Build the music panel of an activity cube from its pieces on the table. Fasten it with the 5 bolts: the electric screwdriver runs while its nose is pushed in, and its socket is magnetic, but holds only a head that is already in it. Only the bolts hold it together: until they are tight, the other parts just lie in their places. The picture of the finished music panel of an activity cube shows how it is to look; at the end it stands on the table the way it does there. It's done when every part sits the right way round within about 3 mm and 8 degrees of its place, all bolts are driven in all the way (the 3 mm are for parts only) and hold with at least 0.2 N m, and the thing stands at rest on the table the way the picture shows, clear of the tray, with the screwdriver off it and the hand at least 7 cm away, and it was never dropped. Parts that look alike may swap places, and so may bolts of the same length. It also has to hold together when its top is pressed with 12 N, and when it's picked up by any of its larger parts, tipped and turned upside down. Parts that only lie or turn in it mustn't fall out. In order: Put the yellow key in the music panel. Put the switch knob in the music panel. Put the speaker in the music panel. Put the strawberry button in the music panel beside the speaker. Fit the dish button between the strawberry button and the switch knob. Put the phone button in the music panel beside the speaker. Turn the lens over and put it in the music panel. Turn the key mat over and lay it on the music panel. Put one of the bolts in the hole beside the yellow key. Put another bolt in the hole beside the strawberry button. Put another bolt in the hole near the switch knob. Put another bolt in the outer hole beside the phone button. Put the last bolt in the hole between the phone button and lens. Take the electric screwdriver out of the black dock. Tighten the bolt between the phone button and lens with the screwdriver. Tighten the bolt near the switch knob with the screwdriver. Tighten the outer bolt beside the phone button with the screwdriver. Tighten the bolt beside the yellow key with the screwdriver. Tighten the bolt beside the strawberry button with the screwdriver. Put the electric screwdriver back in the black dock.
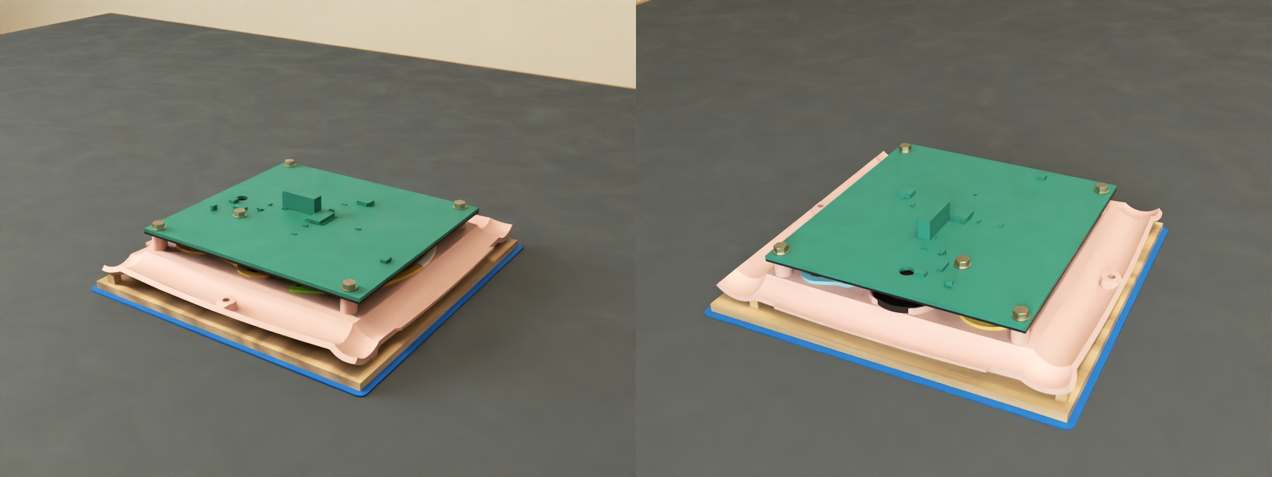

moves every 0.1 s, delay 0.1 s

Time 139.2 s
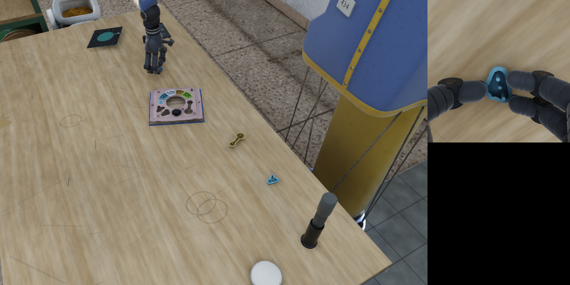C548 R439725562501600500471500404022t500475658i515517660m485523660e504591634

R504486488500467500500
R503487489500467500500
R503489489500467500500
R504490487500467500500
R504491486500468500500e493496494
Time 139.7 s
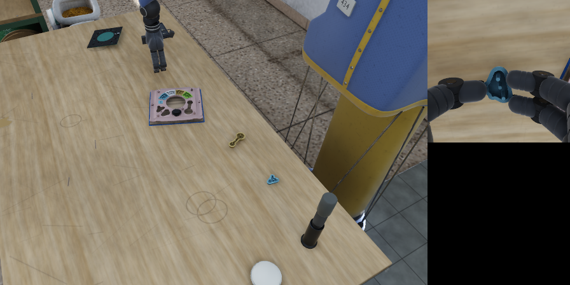C548 R440717555500600500538500407022t500475659i515517660m485522660e503590633

R505492485500468500500
R505493483500467500500
R505495481500467500500
R505495478500467500500e487498490
R506495476500467500500
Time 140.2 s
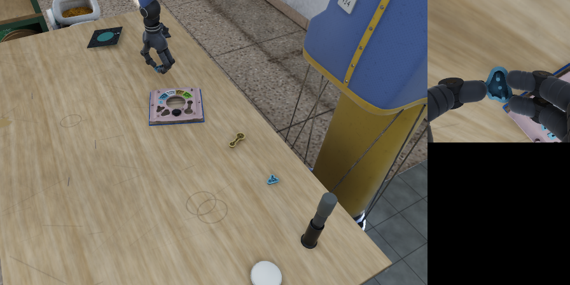C548 R441714547500600500582500442022t500475659i515517660m485522660e498589630

R505494475500467500500
R507496474500467500500
R507498473500467500500e483498485
R508498474500468500500
R507497474500467500500
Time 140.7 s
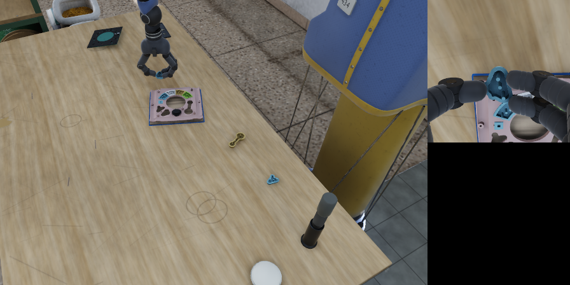C548 R444713534500600500600500504022t500475659i515517660m485522660e490588622

R507499476500467500500
R506500478500467500500e487498486
R507498478499467500500
R507497477499467500500
R506498477500468500500
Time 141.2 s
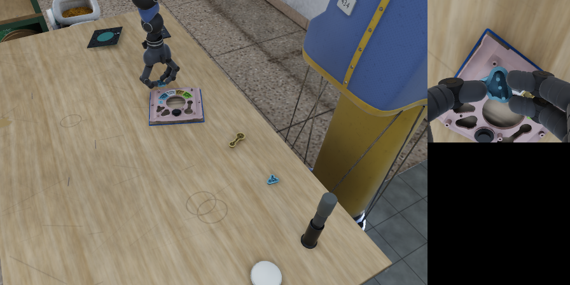C548 R447712519500600500573500568022t500475659i515517660m485522660e482587614

R506498476500467500500e485497481
R506499476500467500500
R506500477500467500500
R507502478500467500500
R506503480500467500500e488499483
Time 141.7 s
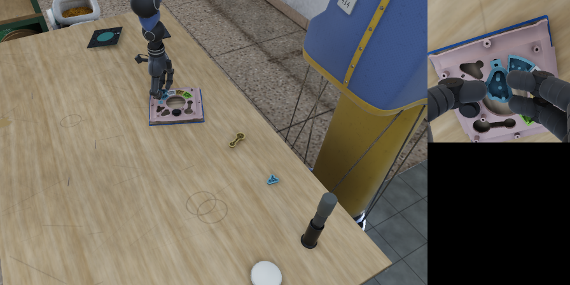C548 R450713506501600500518500598022t500475659i515517660m485522660e473587603

R505504482500468500500
R505504483499468500500
R506507485499467500500
R505507487500470500500e492500486
R503505489500474500500
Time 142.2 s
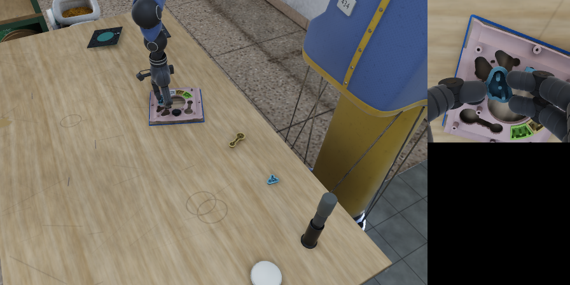C548 R453716496501600500456500590022t500475659i515517660m485522660e467587594

R503504490500480501500
R503505494500486501500
R502501496499491500500
hold
R501498499
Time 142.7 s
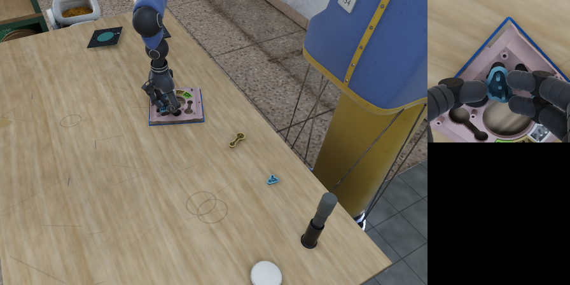C548 R454719492500600500427500569022t500475659i515517660m485522660e464587589

hold
hold
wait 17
Ri500497499
hold
hold
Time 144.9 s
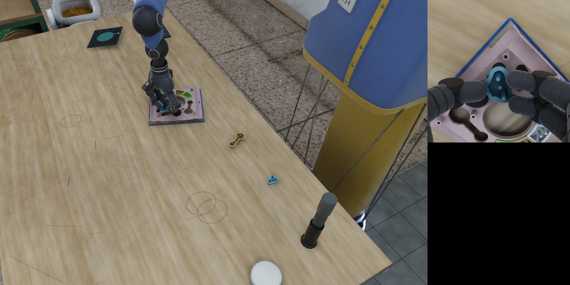C548 R454719492501600500427500569022t500475659i515517660m485522660e464587589

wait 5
R501499500
R502504500
R502508500500500501500
R502508500
R502505499
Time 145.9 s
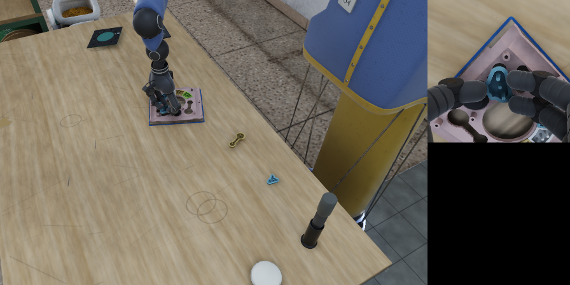C548 R454722492500600500427500568021t500475659i515517660m485522660e464588588

R501502499
hold
hold
hold
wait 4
R502500500
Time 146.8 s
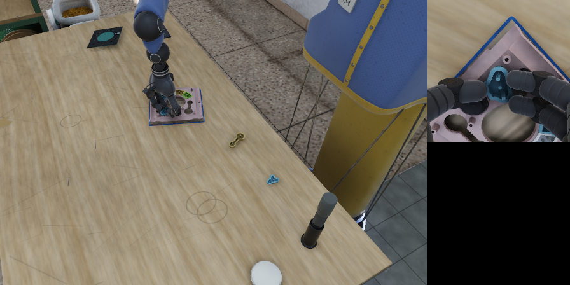C548 R454723492500600500427500568021t500475659i515517660m485522660e464589588

R501501500
R501501500
R501501500
R501501500
R501501500
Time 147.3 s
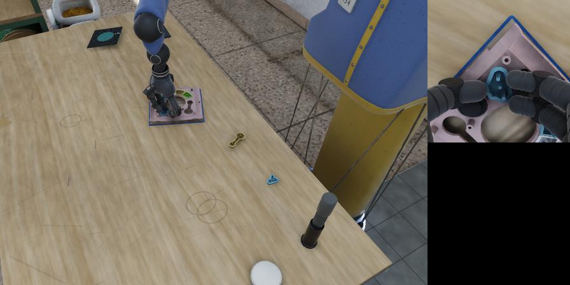C548 R454725492500600500427500569021t500476659i515517660m485522660e464590588

R501501500
hold
R501498500
hold
hold
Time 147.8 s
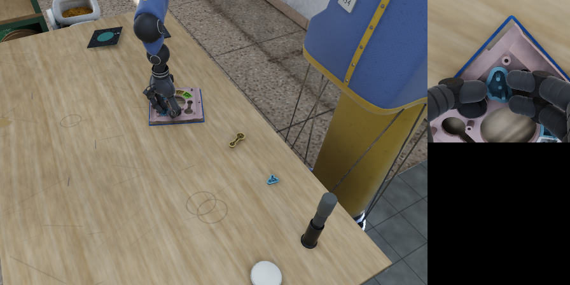C548 R454725492500600500427500569021t500476659i515517660m485522660e464590588

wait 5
Rt500503499i500498499m500499500
R500499500t500501500i500499500
Rt500499500i500501500m500501500
Rt500498500i500503500m500503500
Rt500496500i500504500m500504500
Rt500495500i500505500m500505500
Rt500494501i500509500m500503500
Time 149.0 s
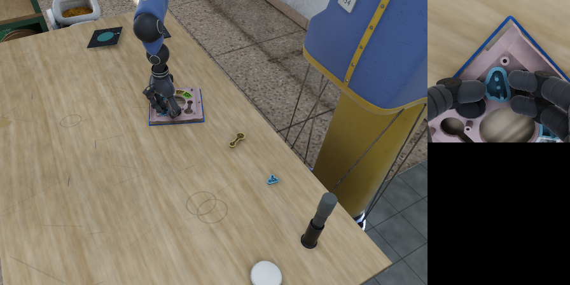C548 R453725492500600500427500568027t500473658i515520661m485525660e464590588

Ri500507500
Rt500497500
Rt500498500
R502498500
R502495499
R501492499t500500501
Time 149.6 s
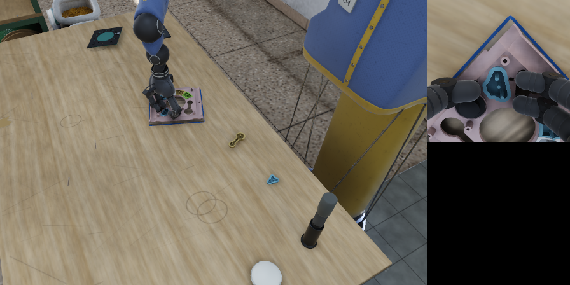C548 R453725492500600500427500569036t500468658i515527661m485527660e464590588

R501488499t500502500
R501486499t500503500
R501486499
R501487500
R501492500
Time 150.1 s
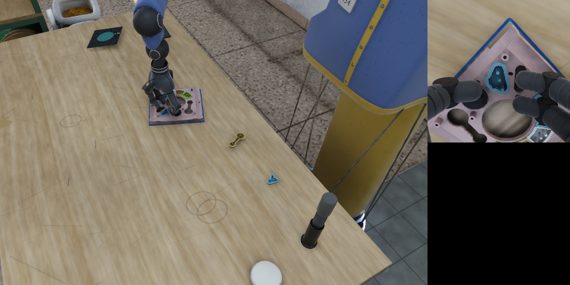C548 R453719492500600500427500568034t500470659i515527661m485527660e465588589

hold
hold
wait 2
R502498500
hold
hold
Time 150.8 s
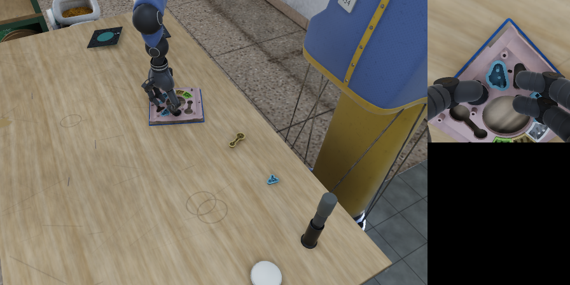C548 R453718492500600500427500568034t500471659i515527661m485527660e465587590

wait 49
R502497498
R507493494500498500500
R515489490500496500500
R523489484500496500500
R529490478500495500500m500501500e491498483
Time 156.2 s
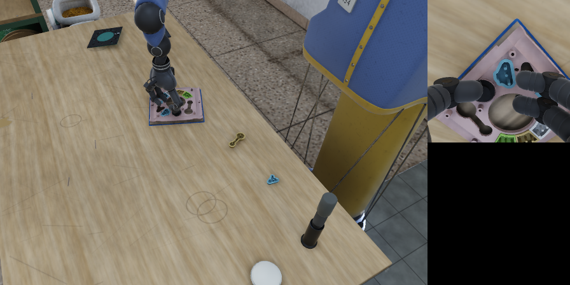C548 R456715490500600500425500566034t500471659i515527661m485527660e464587589

R534493473500495500500
R539496470500496500500
R540498470500496500500
R540500472500496499500e486504465
R541499472500495499500
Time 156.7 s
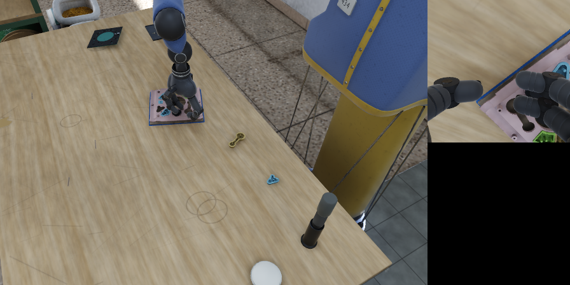C548 R475713475499600499420500560034t500471659i515527661m485528660e457587574

R542497471500495499500t500499500i500501499
R542497470500495499500
R542500470500495500500
R541500470500495500500e490496444
R538499471500495499500e493487442
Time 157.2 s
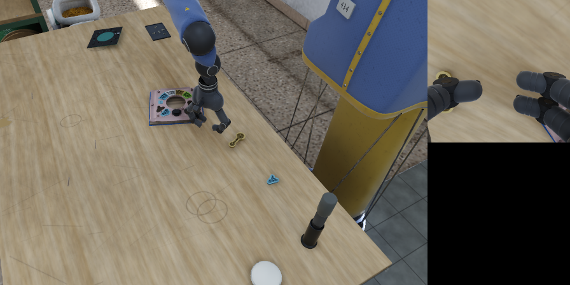C548 R498713459499600499414500552035t500470659i515528660m485528660e449590547

R540498471500494499500
R541498473500494500500t500499500i500501500m500501500
R540497473500495500500
R540500473500495499500
R540499471500495499500
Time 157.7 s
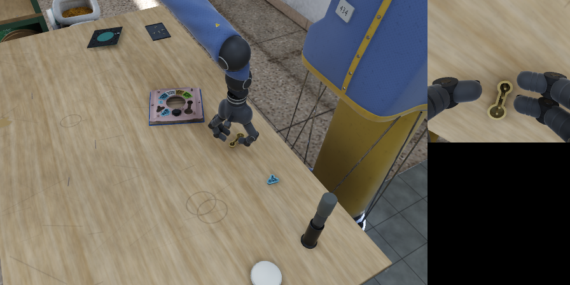C548 R519712443499600500410500543036t500470659i515529660m485529660e447589512

R540498470500495500500
R540499471500495500500
R539501472500495500500e516503448
R537501474500496500500e519488445
R533501476500497500500e519486452
